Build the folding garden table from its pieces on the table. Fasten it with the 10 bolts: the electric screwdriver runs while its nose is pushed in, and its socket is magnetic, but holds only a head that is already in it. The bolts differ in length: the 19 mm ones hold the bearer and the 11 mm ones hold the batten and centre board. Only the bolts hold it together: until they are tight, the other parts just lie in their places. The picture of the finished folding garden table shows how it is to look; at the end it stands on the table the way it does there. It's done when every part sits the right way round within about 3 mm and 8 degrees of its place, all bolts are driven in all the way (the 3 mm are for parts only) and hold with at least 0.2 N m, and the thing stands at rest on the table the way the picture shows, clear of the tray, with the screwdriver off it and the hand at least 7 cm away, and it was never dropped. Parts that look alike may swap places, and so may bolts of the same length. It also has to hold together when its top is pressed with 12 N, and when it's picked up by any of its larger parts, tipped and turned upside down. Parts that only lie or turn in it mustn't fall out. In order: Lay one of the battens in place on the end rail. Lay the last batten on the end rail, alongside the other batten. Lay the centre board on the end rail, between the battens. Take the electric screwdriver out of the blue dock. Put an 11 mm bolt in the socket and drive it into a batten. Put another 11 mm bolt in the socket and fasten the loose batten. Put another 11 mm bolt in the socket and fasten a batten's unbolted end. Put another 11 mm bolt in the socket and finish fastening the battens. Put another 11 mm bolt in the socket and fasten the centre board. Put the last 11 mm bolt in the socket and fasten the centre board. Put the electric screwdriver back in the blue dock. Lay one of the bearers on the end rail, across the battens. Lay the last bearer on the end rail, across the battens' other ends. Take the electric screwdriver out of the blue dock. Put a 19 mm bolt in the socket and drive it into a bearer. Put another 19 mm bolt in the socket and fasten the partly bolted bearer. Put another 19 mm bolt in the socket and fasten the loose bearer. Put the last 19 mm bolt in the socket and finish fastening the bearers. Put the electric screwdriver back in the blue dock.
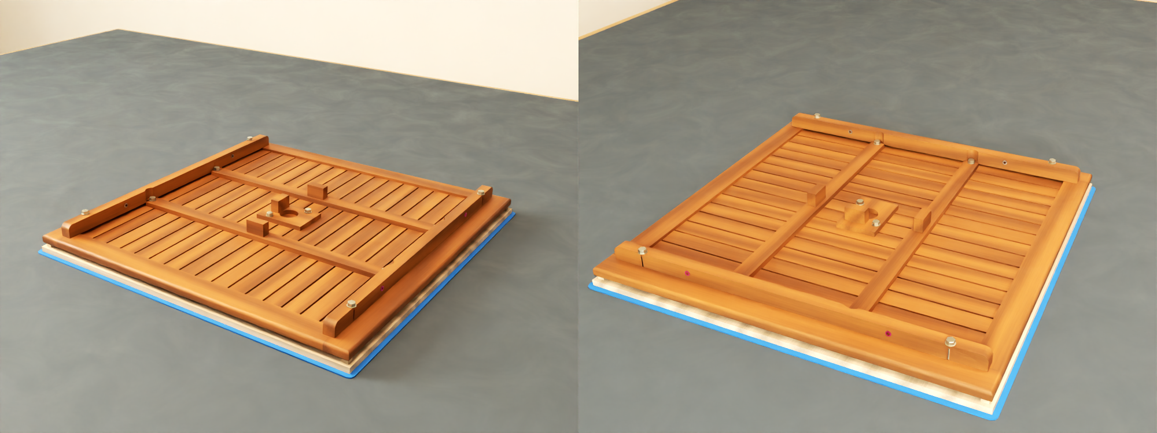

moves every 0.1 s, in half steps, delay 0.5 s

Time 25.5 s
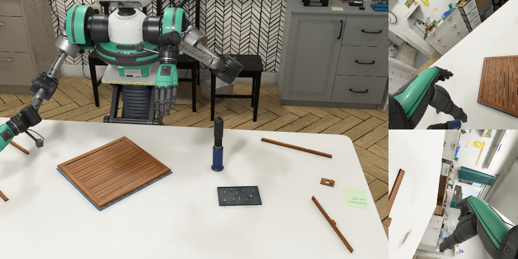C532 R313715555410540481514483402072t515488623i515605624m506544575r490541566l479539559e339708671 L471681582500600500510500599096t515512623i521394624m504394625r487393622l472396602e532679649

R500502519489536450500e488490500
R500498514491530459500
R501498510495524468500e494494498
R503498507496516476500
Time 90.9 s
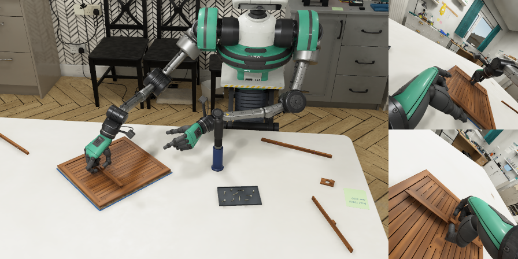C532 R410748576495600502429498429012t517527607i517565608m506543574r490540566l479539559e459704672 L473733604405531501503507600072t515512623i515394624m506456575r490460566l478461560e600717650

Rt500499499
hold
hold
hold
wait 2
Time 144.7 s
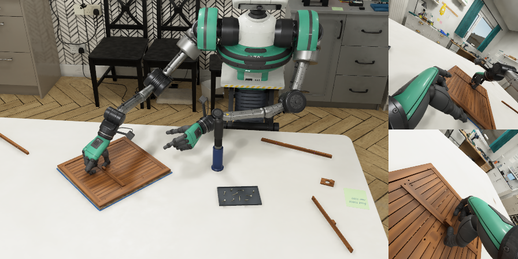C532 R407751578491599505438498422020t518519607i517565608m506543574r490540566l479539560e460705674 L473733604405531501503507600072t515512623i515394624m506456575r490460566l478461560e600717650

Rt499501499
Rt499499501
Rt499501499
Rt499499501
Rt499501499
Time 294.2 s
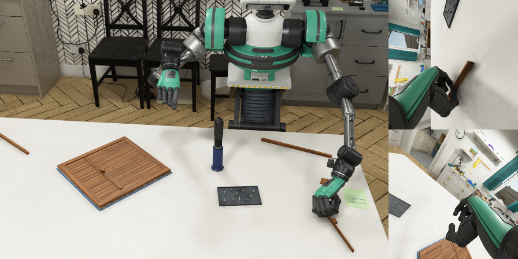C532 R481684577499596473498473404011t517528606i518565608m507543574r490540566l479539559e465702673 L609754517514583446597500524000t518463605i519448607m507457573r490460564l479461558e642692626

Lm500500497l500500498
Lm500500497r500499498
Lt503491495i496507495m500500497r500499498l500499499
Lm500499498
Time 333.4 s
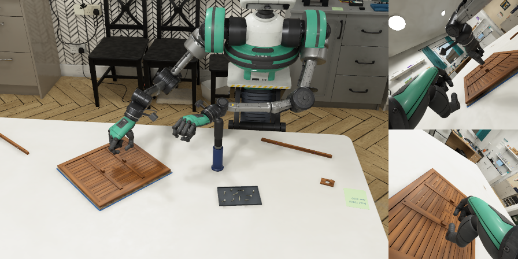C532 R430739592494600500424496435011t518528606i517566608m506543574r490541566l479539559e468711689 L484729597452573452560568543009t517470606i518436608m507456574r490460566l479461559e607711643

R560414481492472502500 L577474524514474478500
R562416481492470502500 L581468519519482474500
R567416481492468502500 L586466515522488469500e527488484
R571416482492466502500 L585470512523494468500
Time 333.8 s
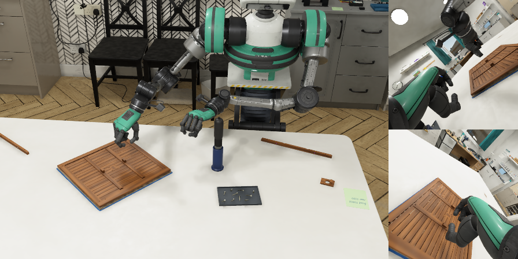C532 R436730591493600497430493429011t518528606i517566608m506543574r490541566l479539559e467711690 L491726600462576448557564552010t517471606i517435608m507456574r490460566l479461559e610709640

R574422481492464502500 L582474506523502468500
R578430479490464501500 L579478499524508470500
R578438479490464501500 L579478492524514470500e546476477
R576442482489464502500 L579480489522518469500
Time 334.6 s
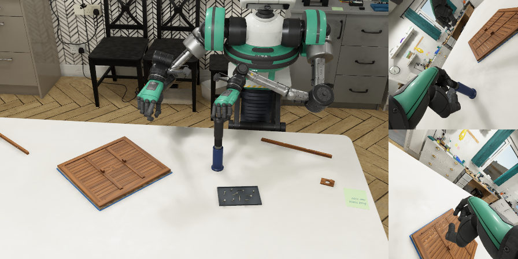C532 R464696582495598481470480407011t518528606i517566608m506543574r490541566l479539559e464705681 L527717607502594466564525573010t517471606i517435608m507456574r490460566l479461559e622703632

R515490495496492500500 L581506471518532483500
L578506472518532483500
L578508467517534485500
L580512461518534488500
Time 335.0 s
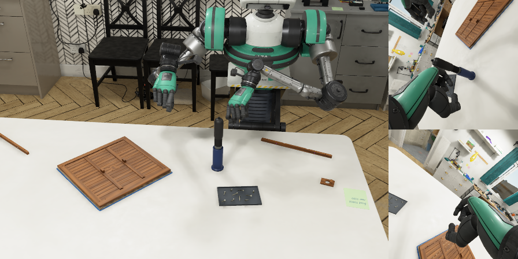C532 R479686578498597474493474404011t518528606i517566608m506543574r490541566l479539559e464702675 L543714604516596478577502563010t517471606i517435608m507456574r490460566l479461559e632699629

R500500500 L584518454516534494500
L589520448517536496500
L591522447517536499500
L593524448516536501500
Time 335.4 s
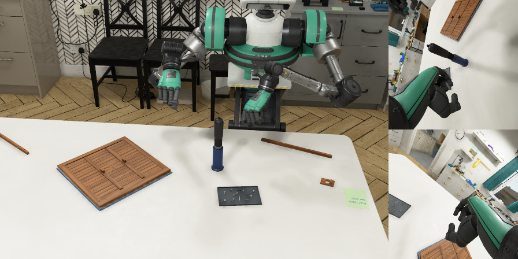C532 R482684577499596472498472404011t518528606i517566608m506543574r490541566l479539559e465702673 L559715599523596486589485544010t517471606i517435608m507456574r490460566l479461559e645696629

L593528448514536504500
L592528445513536506500
L592532443511534509500
L592534443510530514500
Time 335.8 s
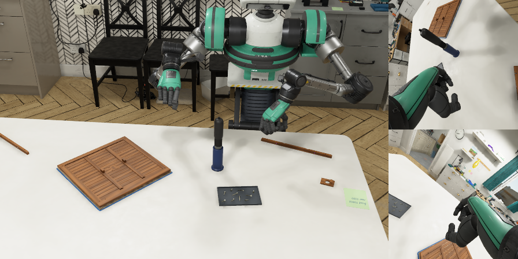C532 R482684577499596472498472404011t518528606i517566608m506543574r490541566l479539559e465702673 L576719590525596491596477518010t517471606i517435608m507456574r490460566l479461559e657693632

L592538445508530517500
L591538444507530519500
L587540447506528516500
L578542450506526513500
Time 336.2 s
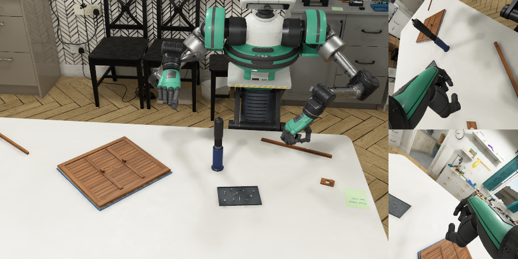C532 R482684577499596472498472404011t518528606i517566608m506543574r490541566l479539559e465702673 L595724579520598495598480492010t517471606i517435608m507456574r490460566l479461559e664690635

L557548463503518509500
L536550478501512506500
L515542491
L505528496
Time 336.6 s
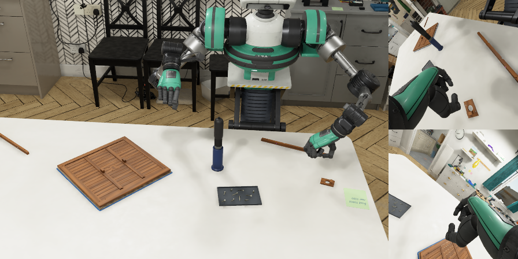C532 R482684577499596472498472404011t518528606i517566608m506543574r490541566l479539559e465702673 L613732568507600498595493471010t517471606i517435608m507456574r490460566l479461559e664690635

L498514499
hold
hold
hold
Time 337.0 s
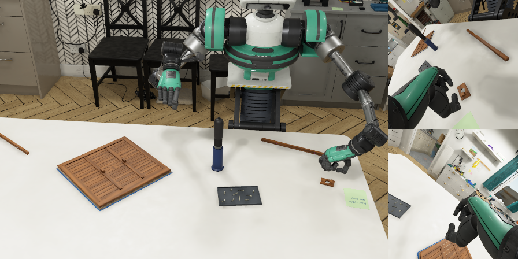C532 R482684577499596472498472404011t518528606i517566608m506543574r490541566l479539559e465702673 L623742562499600501592501460010t517471606i517435608m507456574r490460566l479461559e657688630

hold
hold
hold
hold
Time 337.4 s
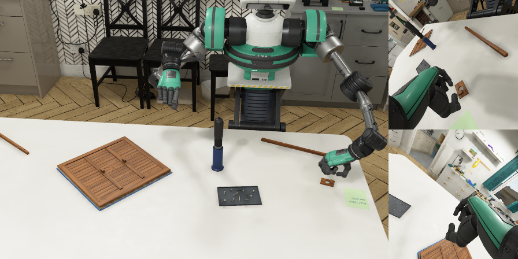C532 R482684577499596472498472404011t518528606i517566608m506543574r490541566l479539559e465702673 L623744562500600500592500460010t517471606i517435608m507456574r490460566l479461559e655688629

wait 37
L500502500
L500506500
L500516500
L500524500
L502530501500498500500
L500528500
L502526501
L500520500
L500516500
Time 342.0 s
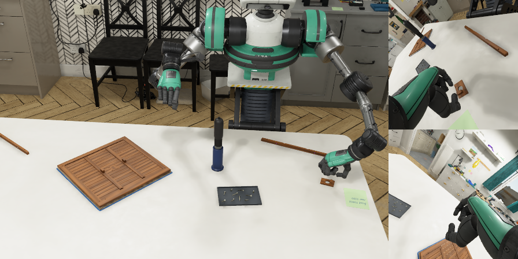C532 R482684577499596472498472404011t518528606i517566608m506543574r490541566l479539559e465702673 L623746561500600500592500460010t517471606i517435608m507456574r490460566l479461559e655688629

L499510497
L501506498
hold
hold
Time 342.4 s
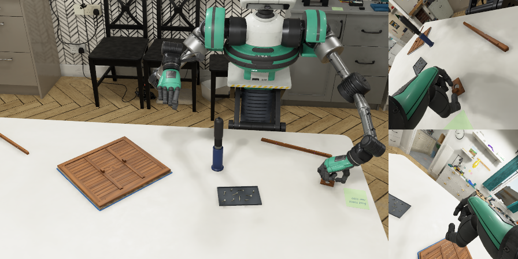C532 R482684577499596472498472404011t518528606i517566608m506543574r490541566l479539559e465702673 L623751562500600500592500461010t517471606i517435608m507456574r490460566l479461559e652690629

Lt500495500i500505500
hold
Li500505500
Li500505500
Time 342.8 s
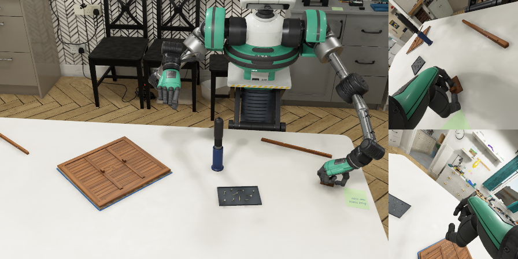C532 R482684577499596472498472404011t518528606i517566608m506543574r490541566l479539559e465702673 L623754561500600500592500461010t517471606i517435608m507456574r490460566l479461559e651690628

Lt500499500i500505500
Lt500499500i500505500
Lt500497500i501505500
Lt500499500i500501500
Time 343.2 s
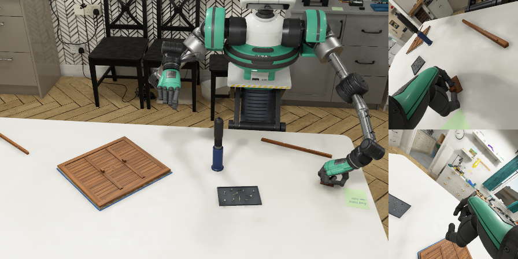C532 R482684577499596472498472404011t518528606i517566608m506543574r490541566l479539559e465702673 L623754561500600500592500461004t517467606i518439608m507456574r490460566l479461559e651690628

Lt501499499i501502498m500500499
Lt501497498i501504497m500500497r500500497l500500498
Lt501496497i501505497l501500497
Lt500495498i500506498m500500497r500500497
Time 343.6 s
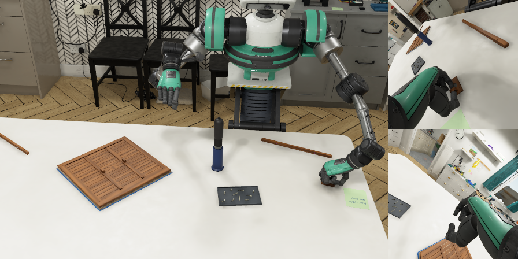C532 R482684577499596472498472404011t518528606i517566608m506543574r490541566l479539559e465702673 L623754561500600500592500461000t517465606i519444608m507456574r490460566l479461559e651690628

Lm500500497r500500497l501499498
Lm500500497l500500498
Li501505497m500500497r500500497l500500498
Lt501494497m500500497l500500498
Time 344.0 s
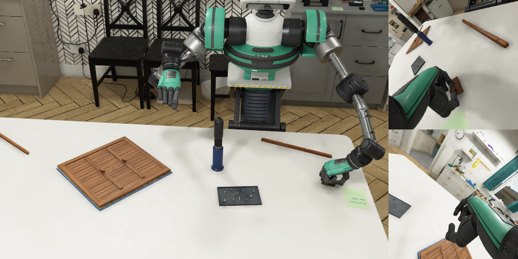C532 R482684577499596472498472404011t518528606i517566608m506543574r490541566l479539559e465702673 L623754561500600500592500461000t518465606i519445608m507456572r490460564l479461558e651690628

Lm500500497r500499497l500499498
Lm500500497l500499498
Lm500500497r500499498l500499498
Lr500499498
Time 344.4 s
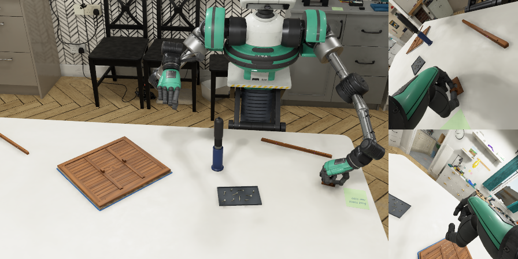C532 R482684577499596472498472404011t518528606i517566608m506543574r490541566l479539559e465702673 L623754561500600500592500461000t517465606i519446608m507456569r490460561l479460555e651690628

Lm500499498l500499499
Lr500499499
Lr499499499
L500496500
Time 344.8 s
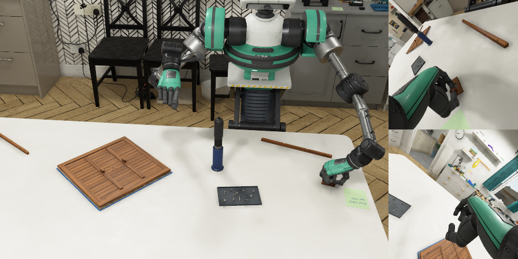C532 R482684577499596472498472404011t518528606i517566608m506543574r490541566l479539559e465702673 L623754561500600500592500461000t518465606i519446608m507456565r490459558l479459552e651690628

L499488502
L499476502
L500456500500498500500r500499500
L501440498500492500500e532484506
L506432499499482502500
L510432499500474504500
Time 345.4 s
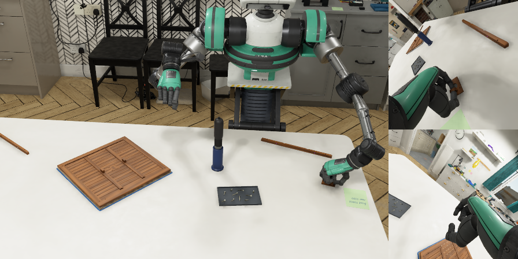C532 R482684577499596472498472404011t518528606i517566608m506543574r490541566l479539559e465702673 L623754561500600500592500461000t518465606i519446608m507455563r490458556l478458551e651690628

L512432500500466504500
L512432500498462503500
L511434502498460503500
L513432501498462506500
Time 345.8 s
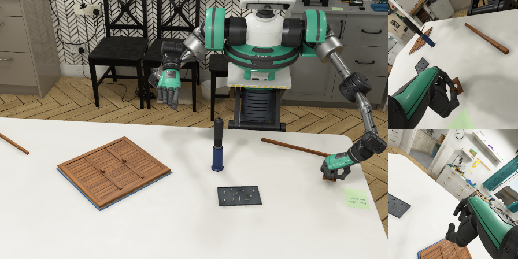C532 R482684577499596472498472404011t518528606i517566608m506543574r490541566l479539559e465702673 L623748561500600500592500462000t518465606i519446608m507455563r490457556l478458551e655689629

L513432501498462506500
L516434501498462503500
L516434501498460503500
L516432501498460503500
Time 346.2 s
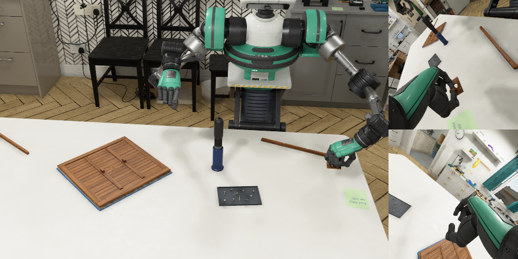C532 R482684577499596472498472404011t518528606i517566608m506543574r490541566l479539559e465702673 L625733561499600499599501484000t518465606i519446608m507455563r490457556l478458551e665687635

L513430501500462504500e536474526
L513428501500462504500
L516428501497462505500t501495498
L519430500497462505500
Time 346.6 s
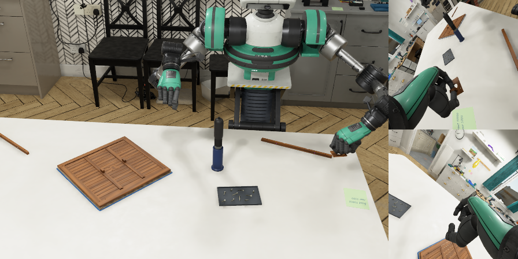C532 R482684577499596472498472404011t518528606i517566608m506543574r490541566l479539559e465702673 L628719561496600496599504511000t518465606i519446608m507455563r490457556l478458551e674686641

L522432500498464503500
L520436499498466503500
L516450498499474502500
L510468499499484502500
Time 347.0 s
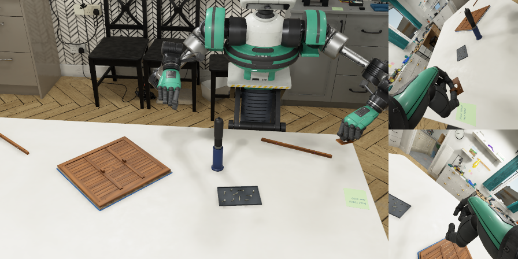C532 R482684577499596472498472404011t518528606i517566608m506543574r490541566l479539559e465702673 L631705561495600494593507537000t518465606i519446608m507455563r490457556l478458551e681681646

L504486500
L502496501500498500500
hold
hold
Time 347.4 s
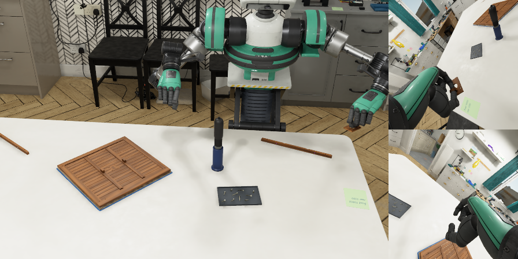C532 R482684577499596472498472404011t518528606i517566608m506543574r490541566l479539559e465702673 L635692561494599491580510559000t518465606i519446608m507455563r490457556l478458551e686676650

hold
hold
hold
L502498501 B500498500
B500493500
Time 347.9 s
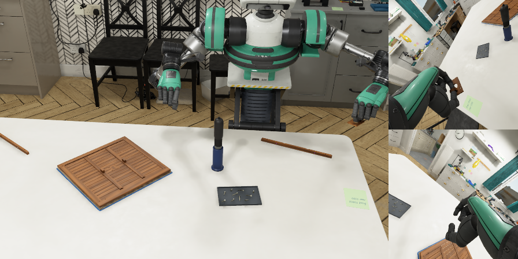C532 R482684577499596472498472404011t518528606i517566608m506543574r490541566l479539559e465702673 L636687561495599490575511565000t518465606i519446608m507455563r490457556l478458551e687675651

L500498500 B500486500
B500478500
B500470500
B500463500
B499457500
B499452500
B500446500
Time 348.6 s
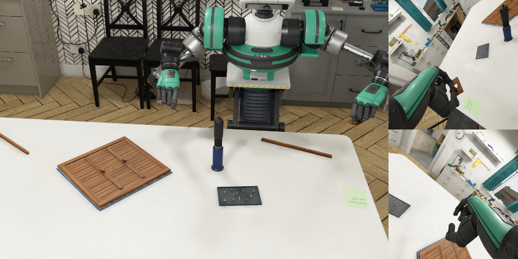C532 R480684577499596472498472404011t518528606i517566608m506543574r490541566l479539559e462702673 L634688561494599490575511565000t518465606i519446608m507455563r490457556l478458551e684675651

B500441500
B500437500
B499435500
B500432500
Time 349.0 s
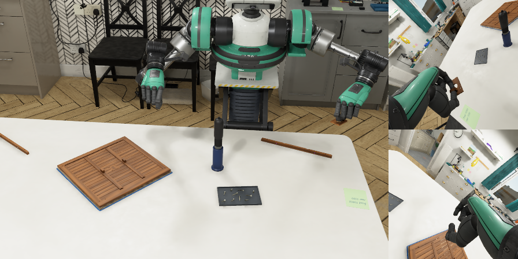C532 R466684579499596472498472404011t518528606i517566608m506543574r490541566l479539559e449702675 L620687562494599490575511565000t518465606i519446608m507455563r490457556l478458551e670675652

B499431500
B500430500
B499431500
B500431500
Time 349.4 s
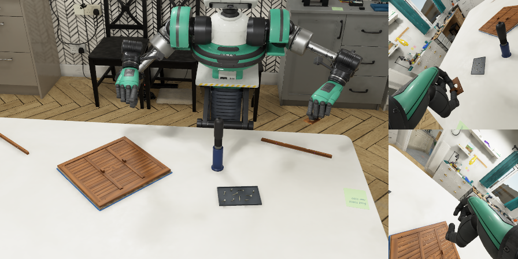C532 R443684581499596472498472404011t518528606i517566608m506543574r490541566l479539559e426702677 L597687565494599490575511565000t518465606i519446608m507455563r490457556l478458551e647675655

B499434499
B499437500
B499441500
B500445500
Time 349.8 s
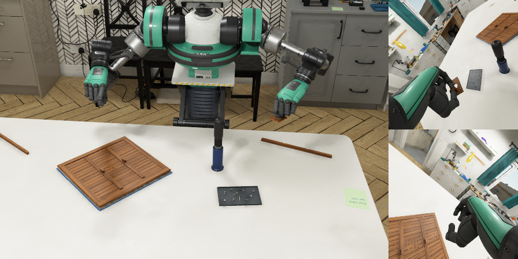C532 R415684584499596472498472404011t518528606i517566608m506543574r490541566l479539559e398702680 L569687568495599490575511565000t518465606i519446608m507455563r490457556l478458551e620675657

B500450499
B500456500
B500462500
B500470500
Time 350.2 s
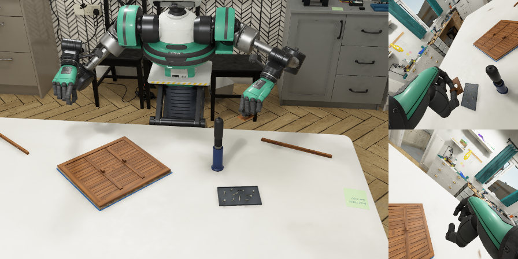C532 R388684587500596472498472404011t518528606i517566608m506543574r490541566l479539559e372702683 L542687570495599490575511565000t518465606i519446608m507455563r490457556l478458551e593675660

B499477500
B500485500
B500492500
hold
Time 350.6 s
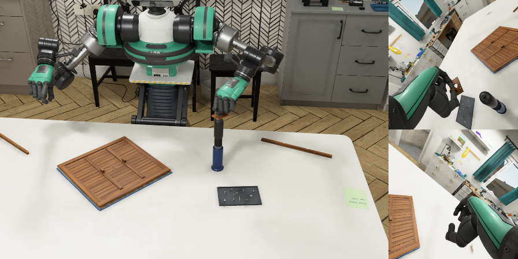C532 R370684589500596472498472404011t518528606i517566608m506543574r490541566l479539559e351702685 L524687572495599490576511565000t518465606i519446608m507455563r490457556l478458551e573675662

hold
hold
hold
hold
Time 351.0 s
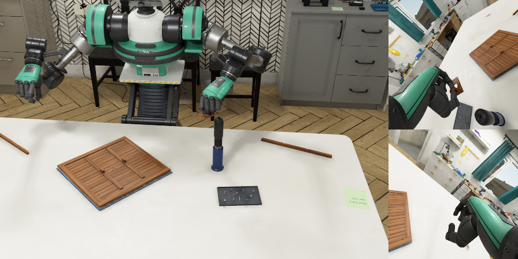C532 R358684590500596472498472404011t518528606i517566608m506543574r490541566l479539559e341702686 L512687574495599490575510565000t518465606i519446608m507455563r490457556l478458551e563675663

hold
hold
hold
Lt500495498
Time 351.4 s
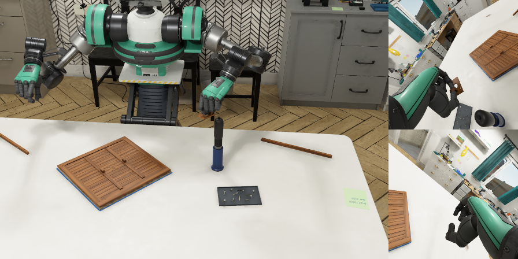C532 R358684590499596472498472404011t518528606i517566608m506543574r490541566l479539559e341702686 L512687574494599490575511565000t518465606i519446608m507455563r490457556l478458551e562675663

hold
hold
hold
Lt501495498
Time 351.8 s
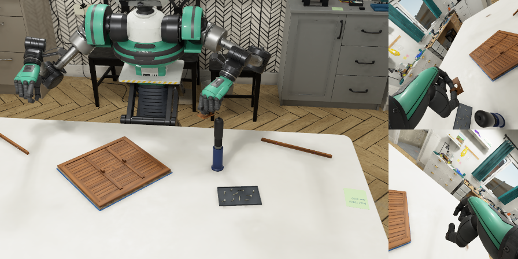C532 R357684590499596472498472404011t518528606i517566608m506543574r490541566l479539559e341702686 L511687574495599490575511565000t518465606i519446608m507455563r490457556l478458551e562675663

hold
hold
hold
hold
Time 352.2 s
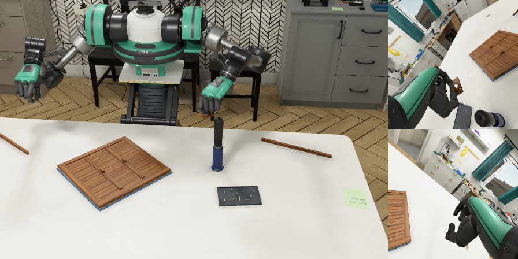C532 R357684590499596472498472404011t518528606i517566608m506543574r490541566l479539559e341702686 L511687574495599490575511565000t517465606i519446608m507455563r490457556l478458551e562675663

hold
hold
hold
hold
